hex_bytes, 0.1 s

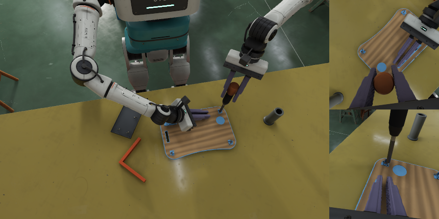R 186 844 385, 77 58 26, 32 0 -95, 9. L 246 683 390, -15 93 -32, -90 0 44, 34. Base. Camera 871, 0 90 44, 100 0 0

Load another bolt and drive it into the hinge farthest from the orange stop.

800800800800800800EC77FA800811800800800CE8800800800
